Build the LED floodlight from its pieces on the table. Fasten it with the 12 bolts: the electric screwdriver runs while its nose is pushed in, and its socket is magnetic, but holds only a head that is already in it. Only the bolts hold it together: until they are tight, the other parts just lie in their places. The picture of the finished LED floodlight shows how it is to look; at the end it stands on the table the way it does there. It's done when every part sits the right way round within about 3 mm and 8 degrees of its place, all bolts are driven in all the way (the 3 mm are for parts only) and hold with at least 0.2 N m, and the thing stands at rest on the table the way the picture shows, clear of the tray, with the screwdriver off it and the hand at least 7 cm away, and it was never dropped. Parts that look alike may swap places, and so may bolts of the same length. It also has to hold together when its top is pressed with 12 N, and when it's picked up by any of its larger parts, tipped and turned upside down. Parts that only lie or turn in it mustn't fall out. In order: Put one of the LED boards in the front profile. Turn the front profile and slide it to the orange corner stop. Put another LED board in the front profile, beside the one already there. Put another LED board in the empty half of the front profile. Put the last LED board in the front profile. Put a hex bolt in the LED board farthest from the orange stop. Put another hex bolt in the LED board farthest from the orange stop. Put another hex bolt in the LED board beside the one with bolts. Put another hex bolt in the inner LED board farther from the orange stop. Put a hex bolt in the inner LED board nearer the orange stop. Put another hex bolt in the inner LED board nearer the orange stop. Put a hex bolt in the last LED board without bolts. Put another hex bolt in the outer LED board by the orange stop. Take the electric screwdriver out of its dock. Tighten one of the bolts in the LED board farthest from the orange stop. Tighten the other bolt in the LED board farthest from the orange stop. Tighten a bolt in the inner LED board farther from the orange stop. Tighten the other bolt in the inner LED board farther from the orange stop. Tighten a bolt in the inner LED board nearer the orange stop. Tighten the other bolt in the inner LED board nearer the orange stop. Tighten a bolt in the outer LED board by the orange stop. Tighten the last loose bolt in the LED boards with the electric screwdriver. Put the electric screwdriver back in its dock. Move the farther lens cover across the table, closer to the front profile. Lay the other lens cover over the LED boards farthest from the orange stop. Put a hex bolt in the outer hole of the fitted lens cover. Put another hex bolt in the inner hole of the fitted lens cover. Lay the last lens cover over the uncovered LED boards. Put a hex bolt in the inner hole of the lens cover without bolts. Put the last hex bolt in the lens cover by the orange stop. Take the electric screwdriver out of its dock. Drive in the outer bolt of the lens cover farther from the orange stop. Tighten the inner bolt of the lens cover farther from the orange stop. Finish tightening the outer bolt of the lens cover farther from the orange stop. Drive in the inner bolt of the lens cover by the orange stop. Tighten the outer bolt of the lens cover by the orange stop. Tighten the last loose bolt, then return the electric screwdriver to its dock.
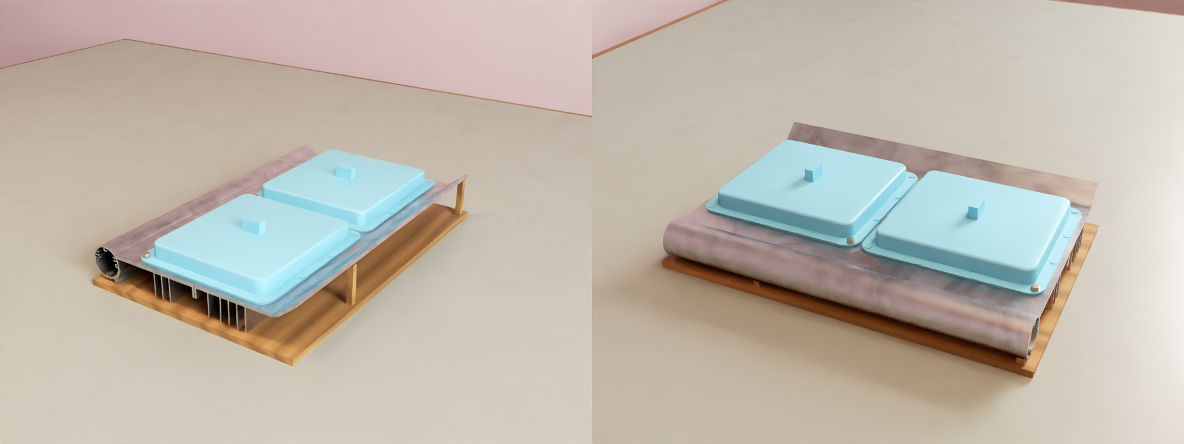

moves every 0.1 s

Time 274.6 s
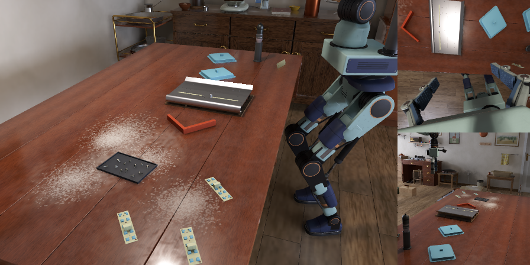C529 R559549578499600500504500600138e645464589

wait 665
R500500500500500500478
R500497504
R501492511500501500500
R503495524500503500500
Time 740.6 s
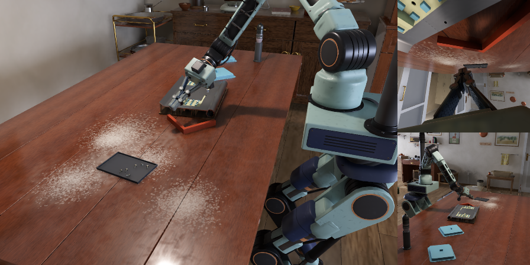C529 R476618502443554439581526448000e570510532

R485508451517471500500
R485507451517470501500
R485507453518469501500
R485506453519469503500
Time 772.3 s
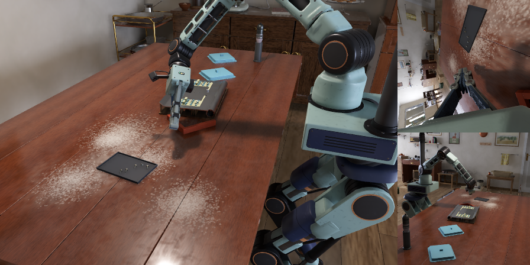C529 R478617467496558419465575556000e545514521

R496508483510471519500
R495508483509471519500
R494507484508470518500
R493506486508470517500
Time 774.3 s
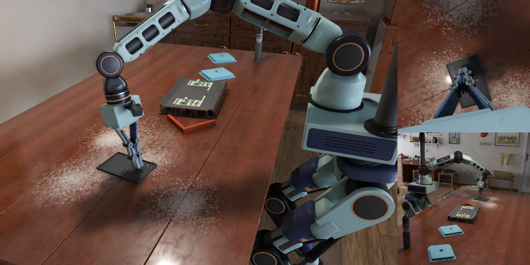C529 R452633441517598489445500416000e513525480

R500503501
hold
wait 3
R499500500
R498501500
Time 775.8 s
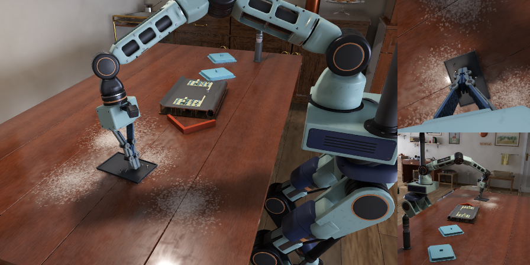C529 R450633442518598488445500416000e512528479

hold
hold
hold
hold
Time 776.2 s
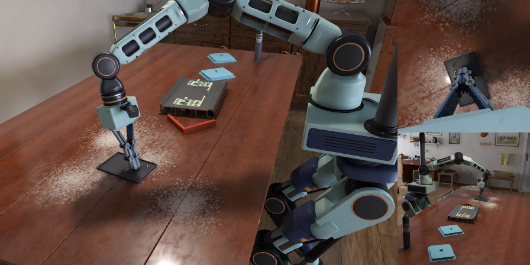C529 R450633442518598488445500416000e512528479

hold
hold
R501497500501501500500
R502492499501504501500
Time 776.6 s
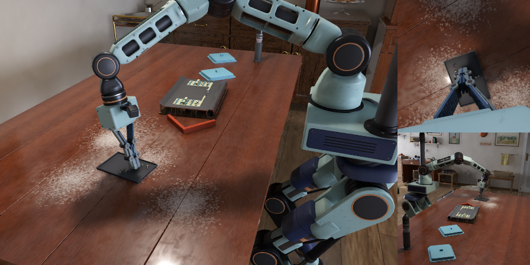C529 R450633442518598489445501417000e512527479

R502490499503511502500
R500491500504518502500
R499492499505524502500
R499492500506528503500
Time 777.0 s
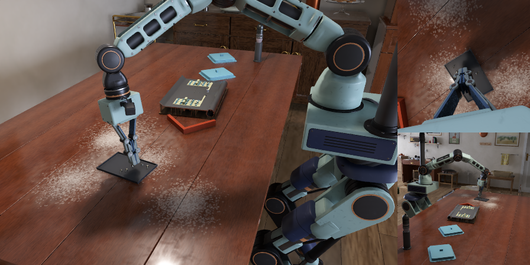C529 R450629441513599490429502429000e515520478

R499492500506530504500
R498493500505529504514
R498495501504524504510
R499498500503519503500
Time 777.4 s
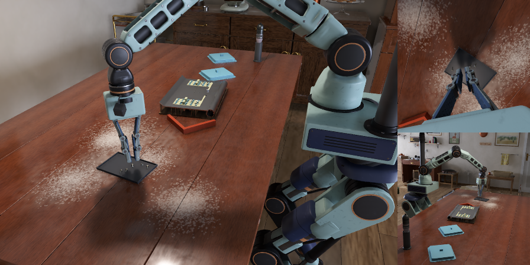C529 R450626442504600495406502466011e519512473

R500499500502511502500
R500500500
hold
hold
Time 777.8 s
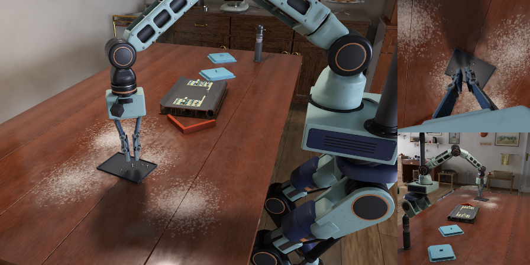C529 R450626442500600497402500480010e520510471

hold
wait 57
R499501501
R499502502
R499503504
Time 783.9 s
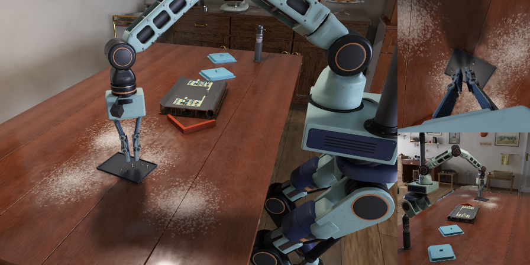C529 R449626442501600497402500479010e519510471

R499503504
R499503504
R498503504
R498504504500499500500
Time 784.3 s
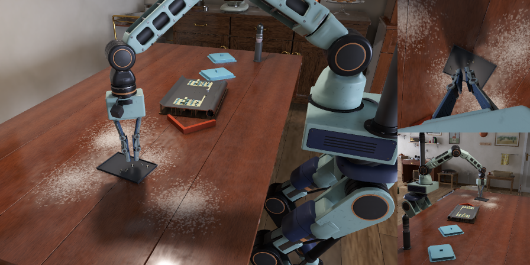C529 R449628444501600497402500479010e519511472

R498504504
R499504503
R499504503
R499504503
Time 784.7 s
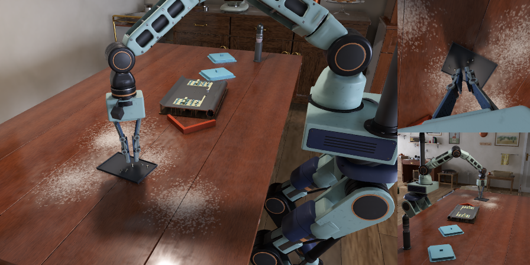C529 R448630446501600497402500478010e518512473

R499504504
R499504503
R499504502
R499505501
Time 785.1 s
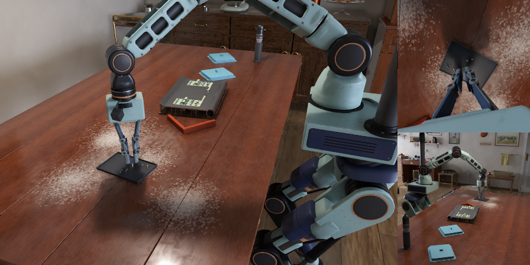C529 R448631447501600497402500479010e518514474

R500506501
R500506500
R501505500
R501504500500499500500
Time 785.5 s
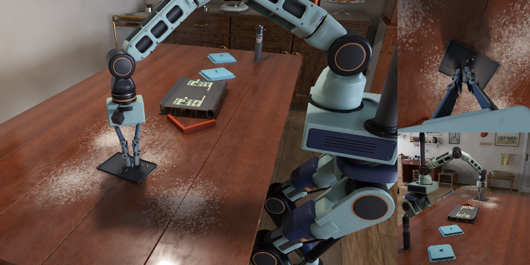C529 R448634447501600497402500478010e517515474

R500504501
R499503500
R500500500
hold
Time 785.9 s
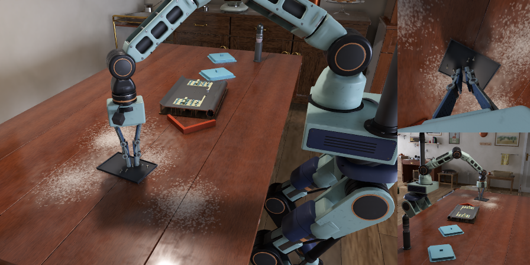C529 R448634447501600497403500478010e517515474

hold
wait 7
R499500500500500500495
R499500500500500500495
R500500500500500500490
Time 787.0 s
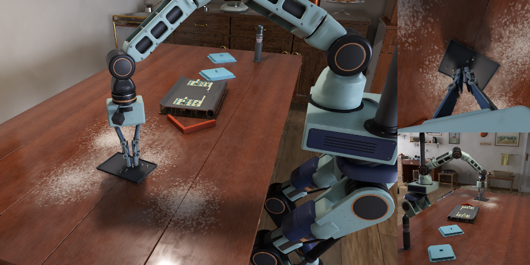C529 R448634447501600497403500478007e517515474

hold
hold
hold
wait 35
R502494502499502499500
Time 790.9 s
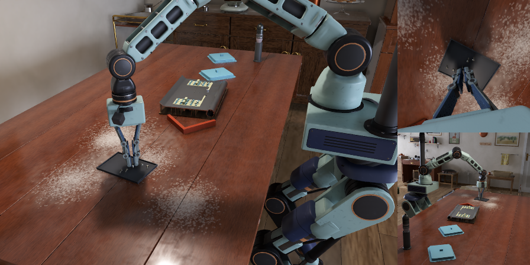C529 R448634447501600497403500478006e517515474

R504486504498504498500
R513484509496511495500
R524490514494519491500
R531494517492525488500
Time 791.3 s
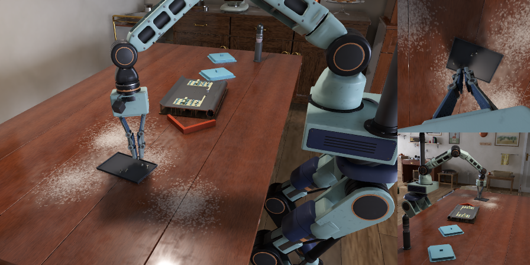C529 R454629451506599490400506494006e520511479

R536496518491530485500
R536495515490532484500
R534495512490532484500
R530495510490531484500
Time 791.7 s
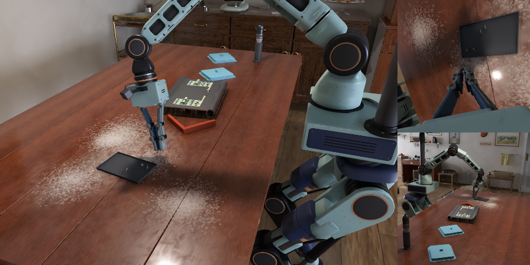C529 R469627457518594470412529537006e526508490

R527495509490531484500
R525493508490532483500
R522492506490532483500
R518491506490531484500
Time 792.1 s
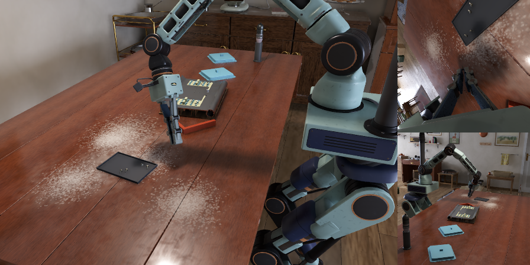C529 R479624459519584449442551563006e533507500

R515490506490530484500
R512489507489530484500
R509489507489530484500
R507489509488530484500
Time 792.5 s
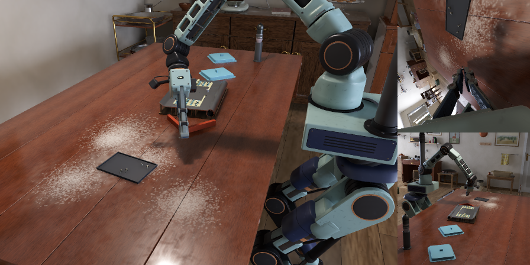C529 R486619462506569428495572569006e541506509

R505489510488530484500
R503488513487530484500
R500488515487529484500
R498489518486530484500
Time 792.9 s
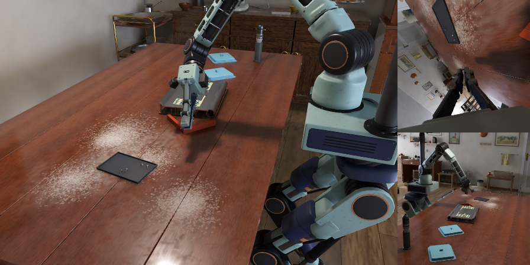C529 R488615466488556418536579549006e550505517

R497490519486530485500
R497491523485530485500
R497491526484529485500
R497492529483529486500
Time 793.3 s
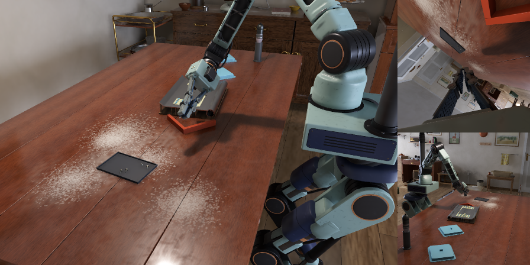C529 R487610477458542419569572501006e559505523

R497494532483529487500
R499496535483529488500
R501499536483529488500
R503502539482529488500
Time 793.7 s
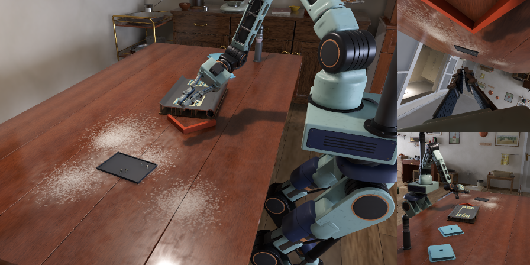C529 R486608492432532435570552452006e570505528

R505504541482529490500
R508506545481529491500
R512509548481529491500
R514514545482527492500
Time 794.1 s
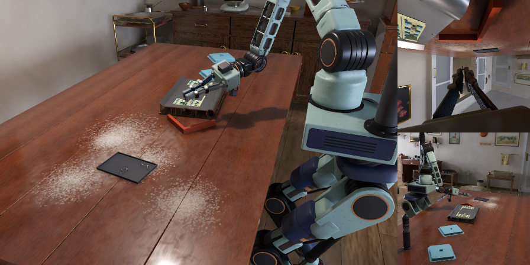C529 R489610509414528457550527418006e579508533

R515518541483526493500
R513519531488519495500
R509517518493511497500
R504511508497506499500
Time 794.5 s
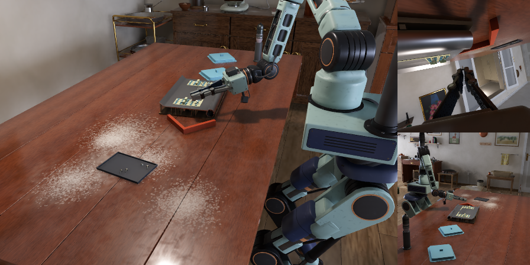C529 R496618525406528481520503402006e586513537

R501505502
hold
hold
hold
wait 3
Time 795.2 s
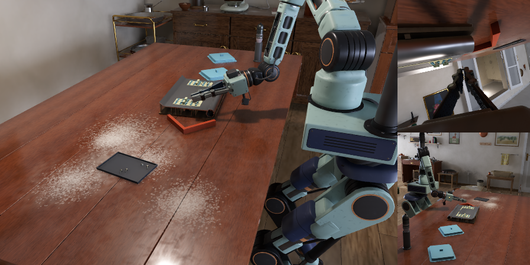C529 R496619525406528483518502402006e586514538

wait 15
R499501504
R497502510
R495504516
R493506519
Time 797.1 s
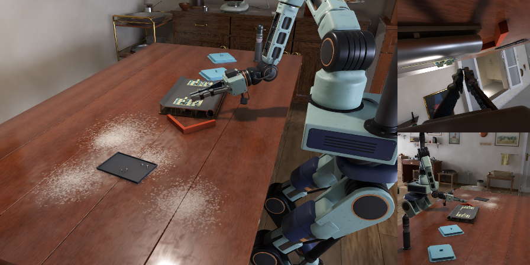C529 R495620529406528483519502402006e585516539

R493507518
R494506514
R497505509
R499505504
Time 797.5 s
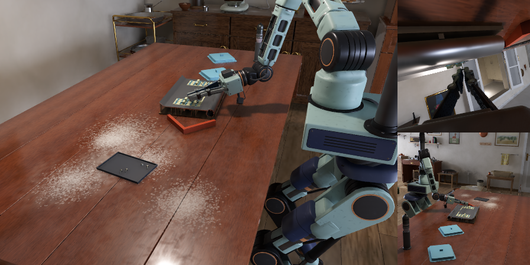C529 R493623535406528483519502402006e584519540

R499505501
R499504500
hold
hold
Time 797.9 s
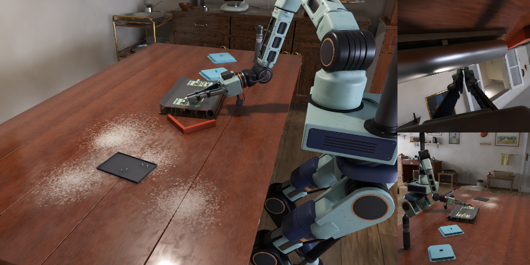C529 R493624536406528483518502402006e584520541

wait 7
R500501500
R500502500
R500504500
R500505500
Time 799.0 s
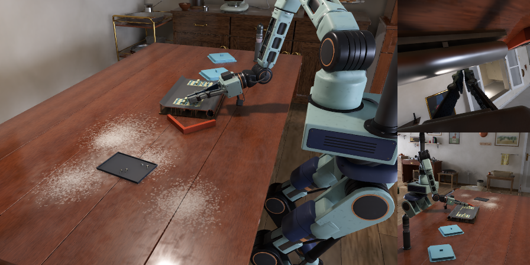C529 R493625536406528483518502402006e584521541

R500504500
hold
hold
hold
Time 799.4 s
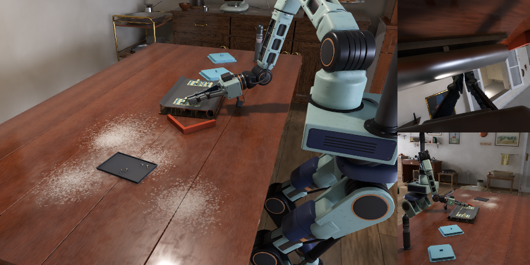C529 R492626536405528483518502402006e583522542

hold
hold
hold
hold
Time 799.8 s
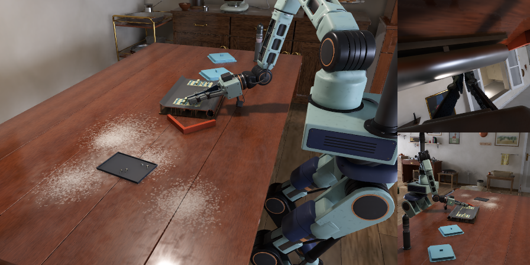C529 R492626536405528483518502402006e583522542

hold
hold
hold
hold
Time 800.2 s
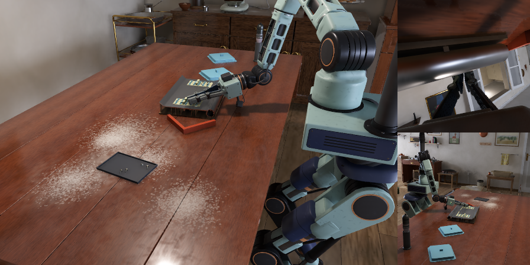C529 R492626536405528483518502402006e583522542

hold
hold
hold
hold
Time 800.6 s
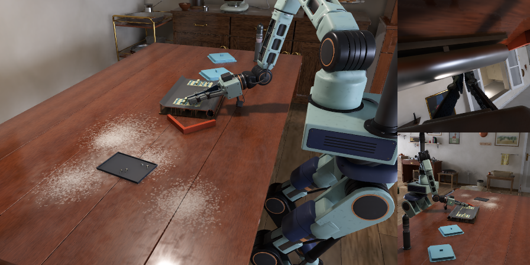C529 R492626536405528483518502402006e583522542

hold
hold
hold
hold
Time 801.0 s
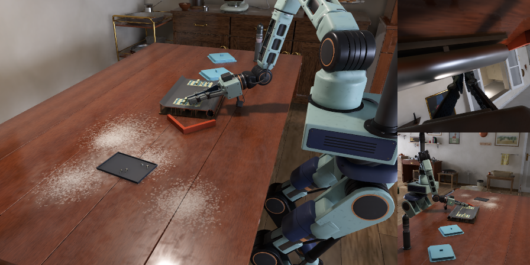C529 R492626536405528483518502402006e583522542

hold
hold
hold
hold
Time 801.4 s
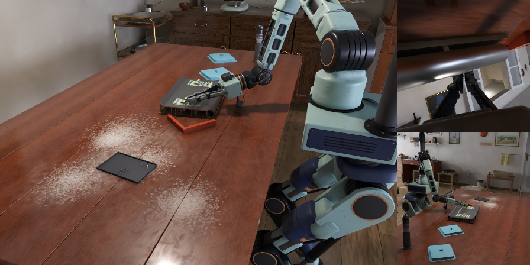C529 R492626536405528483518502402006e583522542

hold
hold
hold
hold
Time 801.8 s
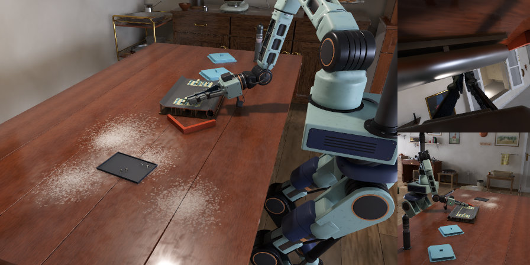C529 R492626536405528483518502402006e583522542

hold
hold
hold
hold
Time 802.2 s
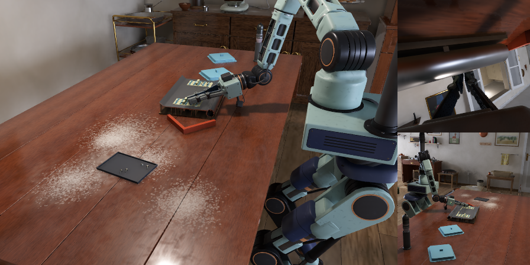C529 R492626536405528483518502402006e583522542

hold
hold
hold
hold
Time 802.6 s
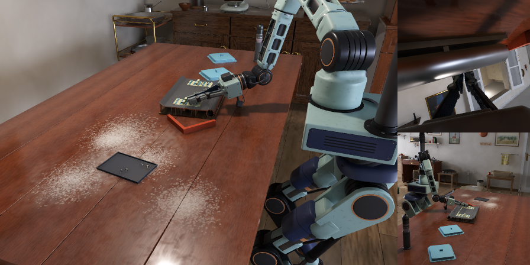C529 R492626536405528483518502402006e583522542

hold
hold
hold
hold
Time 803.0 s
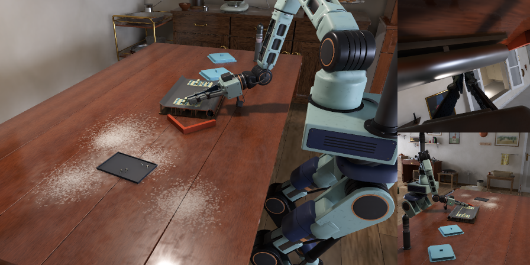C529 R492626536405528483518502402006e583522542

hold
hold
hold
hold
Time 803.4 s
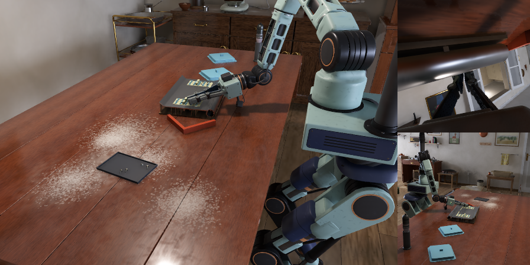C529 R492626536405528483518502402006e583522542

hold
hold
hold
hold
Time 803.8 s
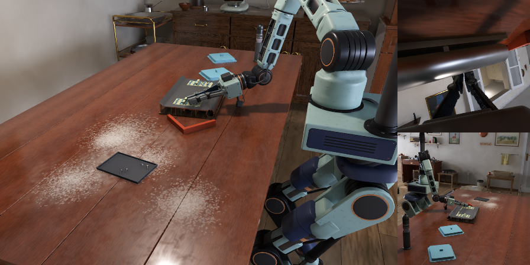C529 R492626536405528483518502402006e583522542

hold
hold
hold
hold
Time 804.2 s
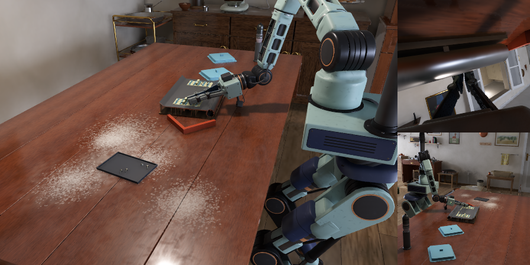C529 R492626536405528483518502402006e583522542

hold
hold
hold
hold
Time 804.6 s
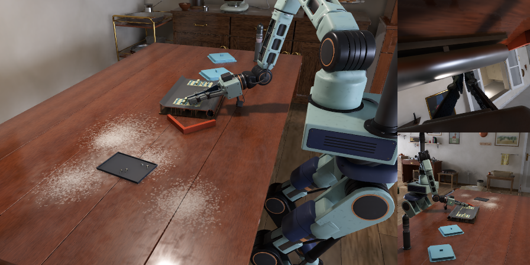C529 R492626536405528483518502402006e583522542

hold
hold
hold
hold
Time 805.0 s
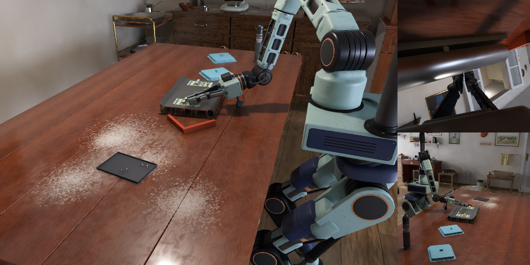C529 R492626536405528483518502402006e583522542

hold
hold
hold
hold
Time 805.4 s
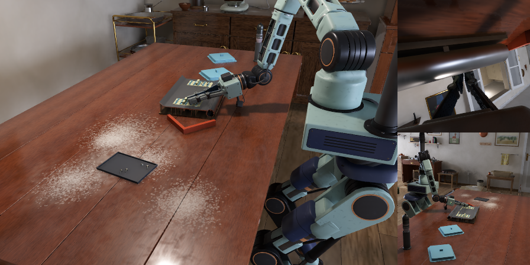C529 R492626536405528483518502402006e583522542

hold
hold
hold
hold
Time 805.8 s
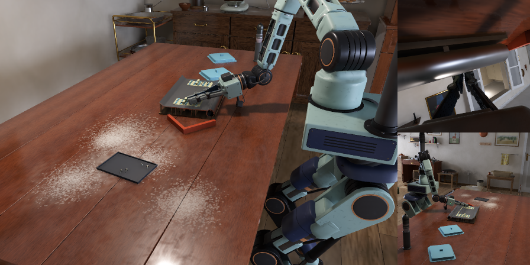C529 R492626536405528483518502402006e583522542

hold
hold
hold
hold
